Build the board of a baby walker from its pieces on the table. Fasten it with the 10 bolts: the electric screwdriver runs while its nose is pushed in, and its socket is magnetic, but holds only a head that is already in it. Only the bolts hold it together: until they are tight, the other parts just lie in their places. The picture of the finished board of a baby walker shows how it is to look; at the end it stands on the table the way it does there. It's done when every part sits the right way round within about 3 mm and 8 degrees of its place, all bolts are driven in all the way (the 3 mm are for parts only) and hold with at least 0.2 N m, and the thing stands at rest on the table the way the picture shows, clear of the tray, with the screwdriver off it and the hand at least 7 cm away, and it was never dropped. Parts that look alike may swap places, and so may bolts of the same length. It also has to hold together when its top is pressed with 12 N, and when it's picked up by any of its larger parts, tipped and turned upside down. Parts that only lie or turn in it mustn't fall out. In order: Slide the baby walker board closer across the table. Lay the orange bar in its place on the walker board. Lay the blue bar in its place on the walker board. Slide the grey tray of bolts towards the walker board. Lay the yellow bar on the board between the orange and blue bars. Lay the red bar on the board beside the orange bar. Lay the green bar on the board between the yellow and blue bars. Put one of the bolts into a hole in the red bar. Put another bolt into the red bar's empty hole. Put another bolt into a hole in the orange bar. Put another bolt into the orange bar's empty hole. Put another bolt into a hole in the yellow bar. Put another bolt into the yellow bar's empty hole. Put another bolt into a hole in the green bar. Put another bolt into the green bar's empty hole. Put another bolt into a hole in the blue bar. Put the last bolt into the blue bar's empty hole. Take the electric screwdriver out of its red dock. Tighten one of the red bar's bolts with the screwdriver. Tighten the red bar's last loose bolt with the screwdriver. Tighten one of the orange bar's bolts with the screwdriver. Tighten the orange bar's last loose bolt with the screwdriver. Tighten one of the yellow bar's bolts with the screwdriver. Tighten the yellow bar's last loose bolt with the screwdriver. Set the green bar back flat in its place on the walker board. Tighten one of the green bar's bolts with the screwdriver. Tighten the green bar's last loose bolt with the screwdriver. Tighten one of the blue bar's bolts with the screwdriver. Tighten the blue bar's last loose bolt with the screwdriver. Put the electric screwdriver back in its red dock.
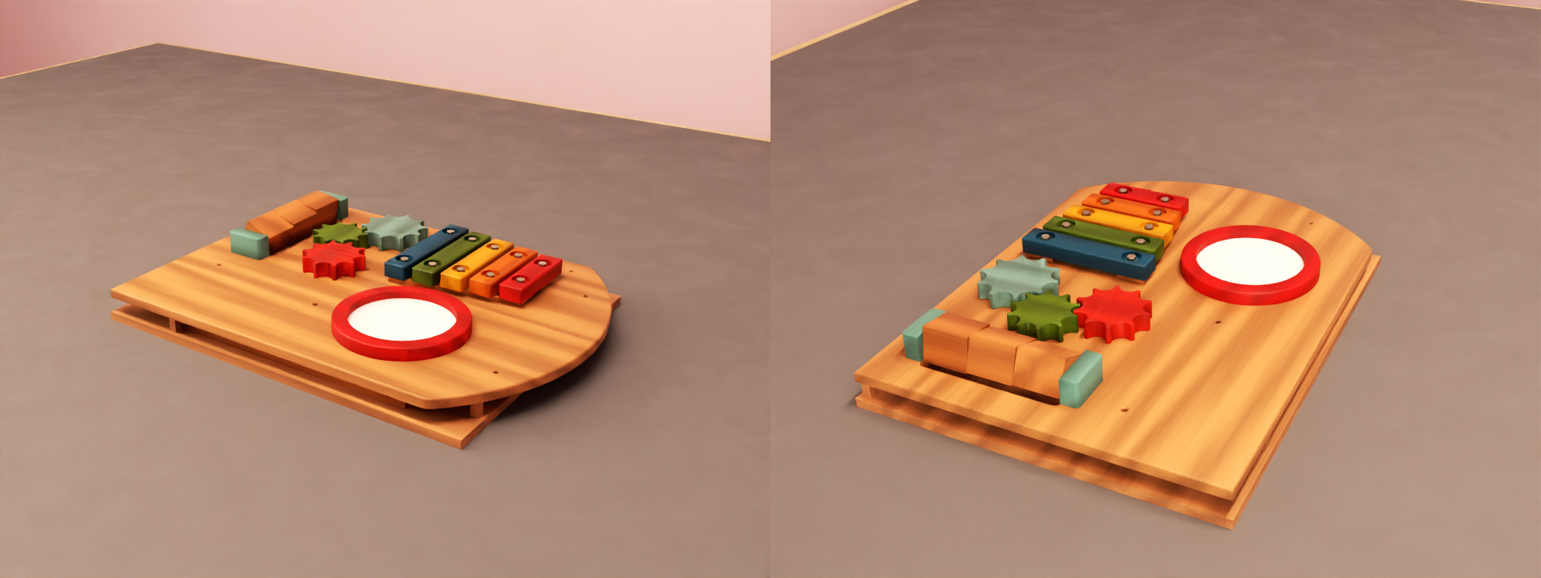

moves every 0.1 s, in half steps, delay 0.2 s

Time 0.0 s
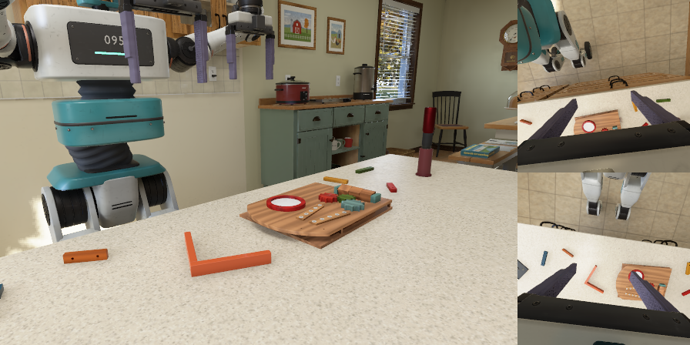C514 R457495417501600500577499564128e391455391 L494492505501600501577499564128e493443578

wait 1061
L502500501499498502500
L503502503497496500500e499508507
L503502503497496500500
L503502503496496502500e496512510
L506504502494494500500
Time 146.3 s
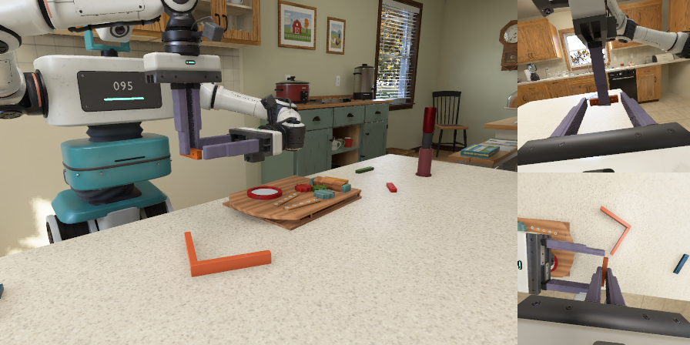C514 R465528404499600500423499436010e393471389 L466526404422500437437500578079e518519522

L501500498499500502460
L500500500499500502460
L500500500500500500460
hold
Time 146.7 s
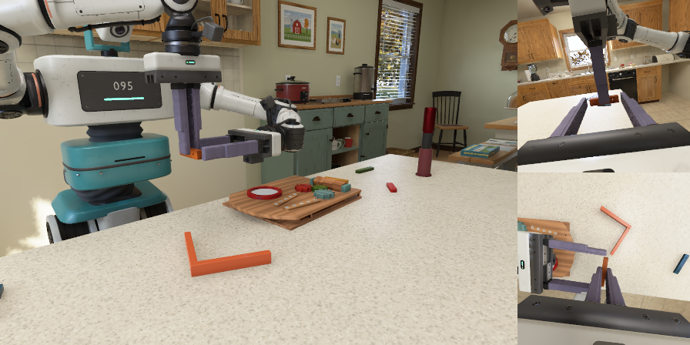C514 R465528404499600500423499436010e393471389 L466527404422499437437500578073e518520522

L500500500500500500490
L500500500500500500490
L500500500500500500490
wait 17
R500500500500500500520
hold
hold
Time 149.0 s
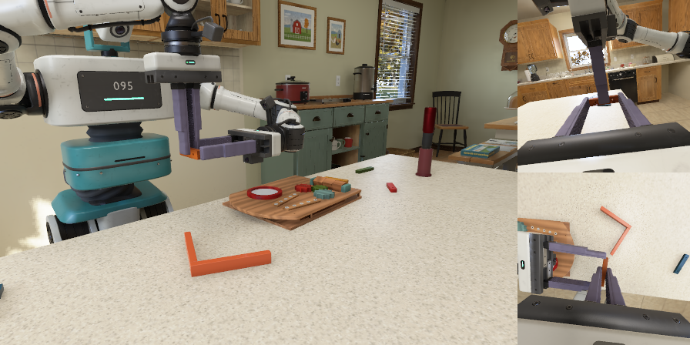C514 R465528404499600500423499436010e393471389 L466527404422499437437500578069e518520522

hold
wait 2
R500494500 L500506500
R499484502 L500518500
R500464500 L507532504507500492500
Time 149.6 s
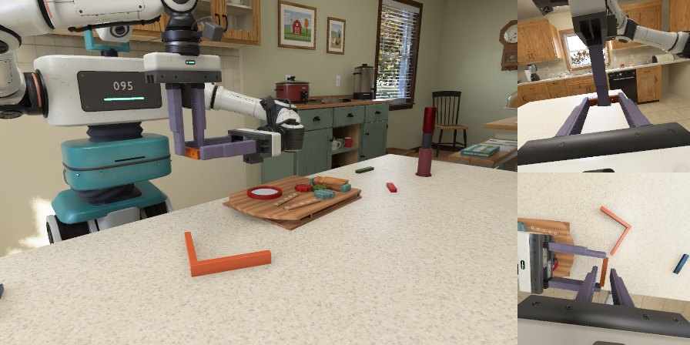C514 R465527404499600500423499436030e393471389 L466527404422499437437501578069e518520522

R500442497 L525542511518500479500
R485448484500502500504 L544544520532500464500e516426512
R459486459500506500500 L559540527542500455500
R438520438500508500500 L569536531548498449500
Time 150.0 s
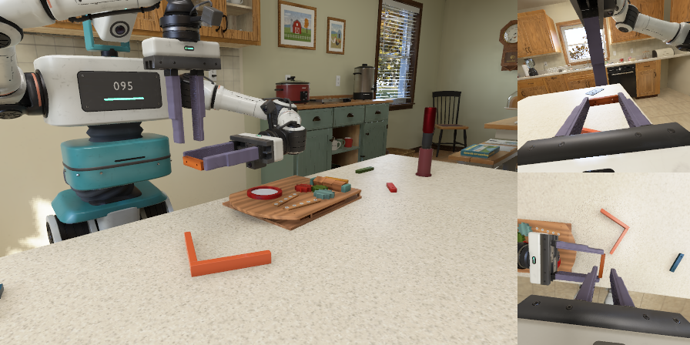C514 R465518403499600500423500436030e392467390 L469534406423513438437500578069e519513523

R430536434500508500500 L575534533549498444500
R429542438500506500500e423518457 L575532536549498444500
R432546438500506500500 L576528537549498444500e489410464
R432546435500508500500 L579526540549498444500
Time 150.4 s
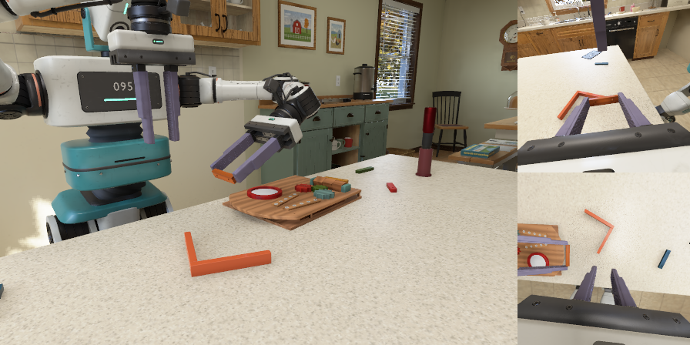C514 R451523391500600500420500440034e376470380 L484542413438560450436498576069e520493521

R432544435499508502500 L579526540550498443500
R432544438500506503500 L575526539547498446500
R432546438502506501500 L569522539545498449500
R433548436500506500500 L556528533537498458500
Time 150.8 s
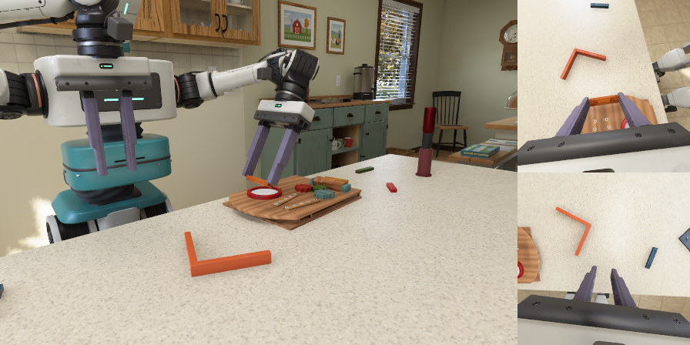C514 R436533377500600500417499445034e360476374 L502548421472593477433498574069e516478511

R433546436499508502500 L537538519524498473500
R436544436499508502505 L519542509513500485500e491498474
R436542436500506500500 L507532504
R436542439500506500500 L500518500
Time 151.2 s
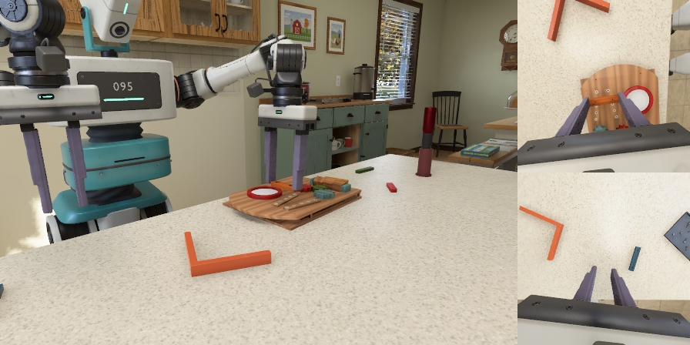C514 R421543363499600500414499449034e346483372 L513555427498600500431499572069e512474502

R440542444499506502500 L497508500
R453542456499506502497
R470544474
R485540487
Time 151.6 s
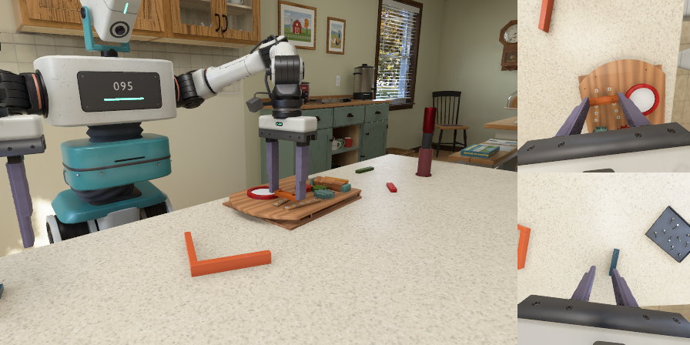C514 R408552350499600500412499453039e336488372 L513558428499600501431499572069e513475501

R497528495e494502500
R500514497
hold
R500502500
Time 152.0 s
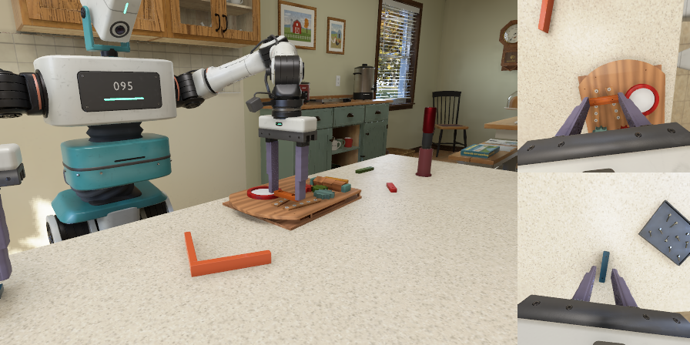C514 R405560347499600500411499454036e335490372 L513558428499600501431499572069e513474501

hold
hold
hold
hold
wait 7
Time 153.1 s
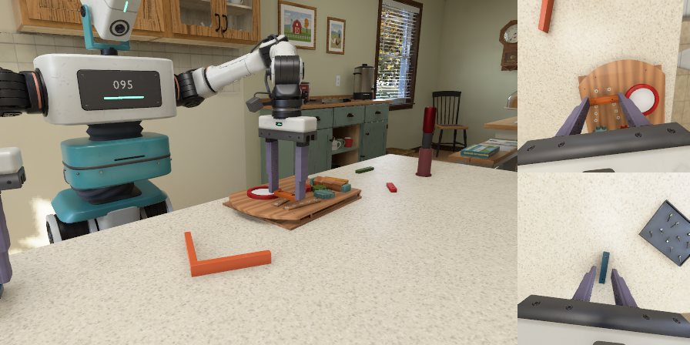C514 R405560347499600500411499454036e335490372 L513558428499600501431499572069e513474501

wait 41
L500502500
L499506502
L499512502
L500514503
L502512501
L500510500
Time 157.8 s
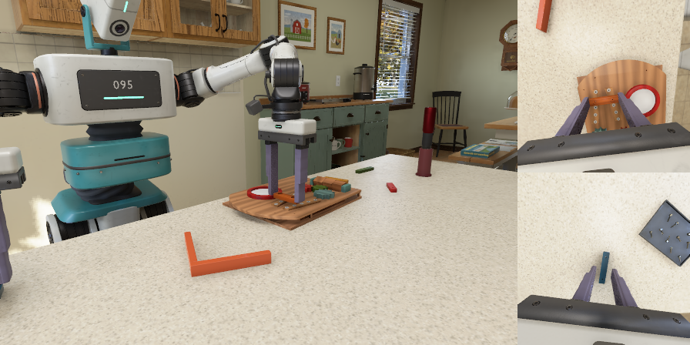C514 R405560347499600500411499454036e335490372 L513560428499600501431499572069e513475501

L500508500
hold
hold
hold
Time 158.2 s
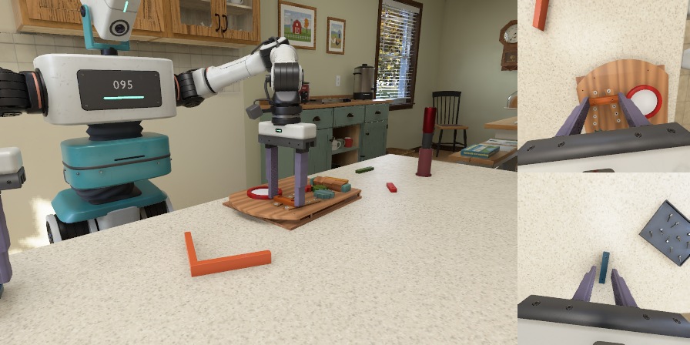C514 R405560347499600500411499454036e335490372 L513562428499600501431499572069e513476501

hold
hold
hold
hold
hold
hold
hold
hold
hold
hold
hold
hold
hold
hold
hold
hold
hold
hold
hold
hold
hold
hold
hold
hold
hold
hold
hold
hold
hold
hold
hold
hold
hold
hold
hold
hold
L503504500
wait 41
L504502498
hold
hold
hold
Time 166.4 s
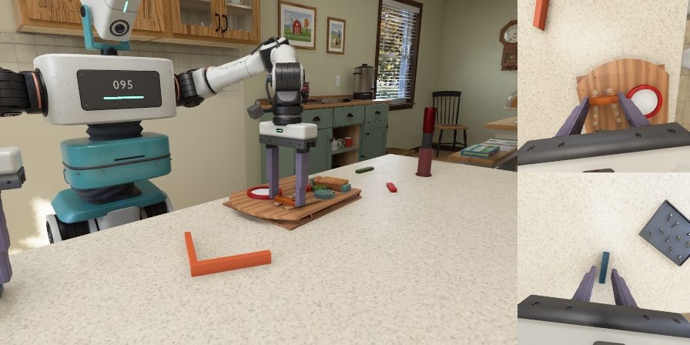C514 R405560347499600500411499454036e335490372 L513562428499600501431499572069e513476501

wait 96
R500502500500502500497 L501502498500500500514
R499510502 L501502498500500500506
R497522500500500500504
R496532499 L498492499
R496538499 L498478499499500502508
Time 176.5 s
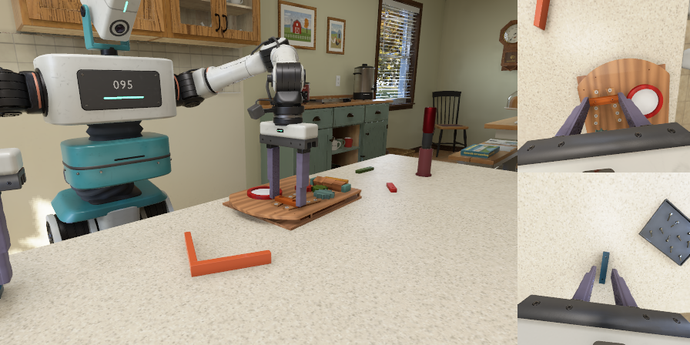C514 R405562348499600500411499455030e334491372 L514562428499600501431499572069e513476500

R497530500 L490454496492498509500
R500520500500500500470 L480438496483492520507
L468446494473486534500
R500506500 L458462490465484549505
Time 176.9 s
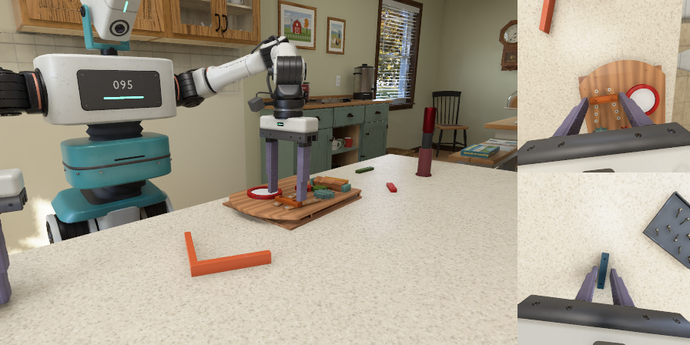C514 R404568347499600500411499455020e334493372 L512555427494600497430498572080e514474506

L455468487463482558500
L457464486463482561505e518552574
L455462485464484562500
L457460486464484562506
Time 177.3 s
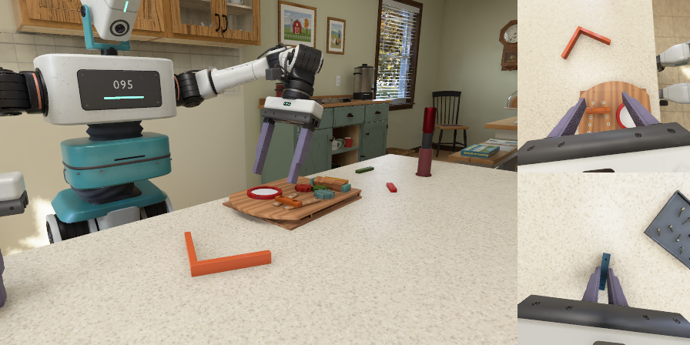C514 R405569347499600500411499455016e334493371 L503545425461587469424489563092e519484522

R498504499498500499500 L460460489466486563500
L463458491467490565504
L466458494472492563500
L471462496474494557503e497548516
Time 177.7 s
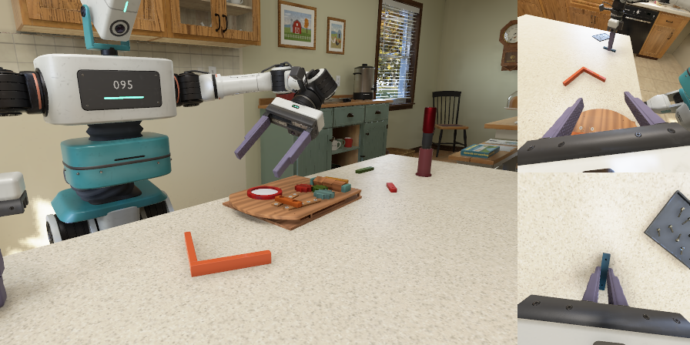C514 R405569347499600500411500455016e334493372 L494536422433550445427469561102e520497533

L476468497478496547500
L481474497483498538500
L487484497489500528500
L493492496494500516500
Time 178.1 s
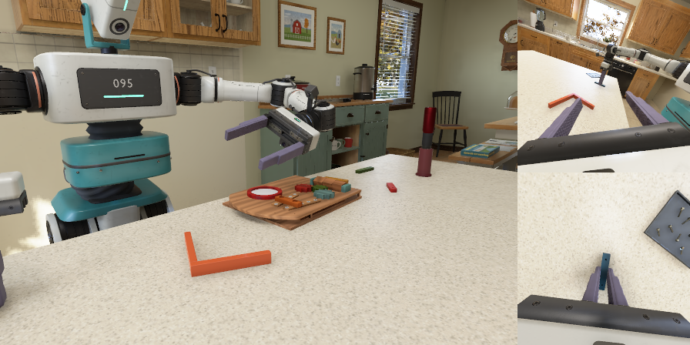C514 R405569347499600500411500455016e334493372 L488528422423507436441453565105e519506536

L497496497496500507500
hold
hold
hold
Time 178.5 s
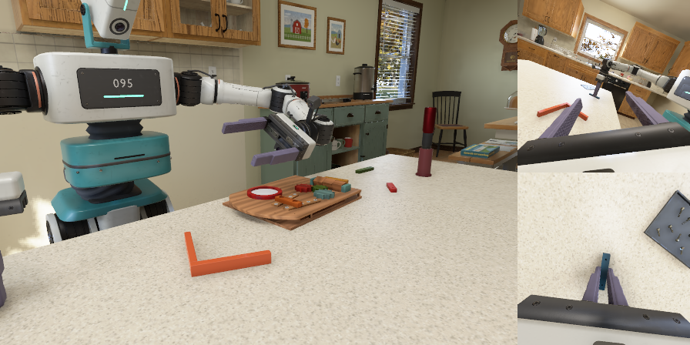C514 R405569347499600500411500455016e334493372 L487526421423499436445451567105e519509535

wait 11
R498496499
R497484500
R500456503
R503430505
R517422517511502491500
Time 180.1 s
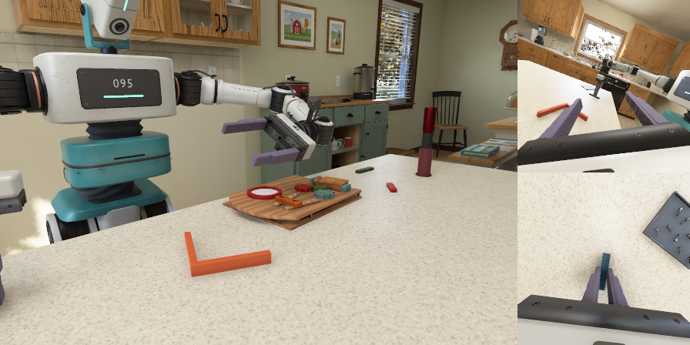C514 R404566347499600500411499455016e333491372 L487526421423499436445451567105e519509535

R536428537525506474500
R556444557537510461500
R573460572545512452500
R582468577549512450500
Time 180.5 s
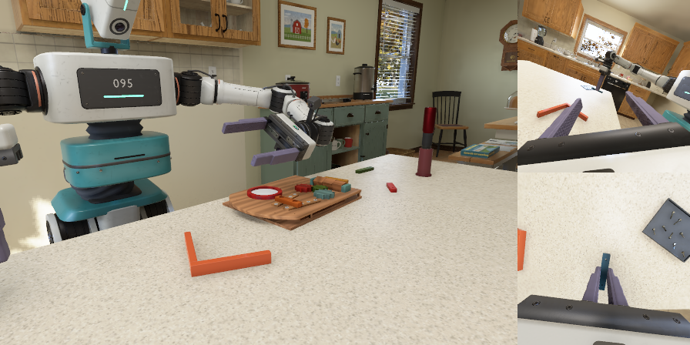C514 R410550353513599511411516458016e330490373 L487526421423499436445451567105e519509535

R581464574552512450500
R578462571553512448500
R576460572555510450500
R574458573556508451500
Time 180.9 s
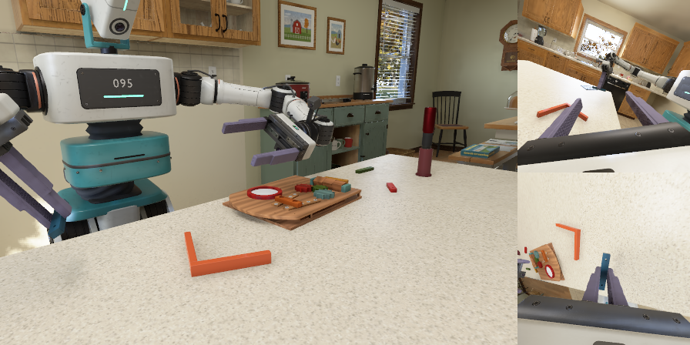C514 R427542369548577542422559480016e326497374 L487526421423499436445451567105e519509535

R574454573556508451500e500548503
R573458572554506454500 L492500493
R574464570548504460500 L481500486
R572476566538502469500 L464500471
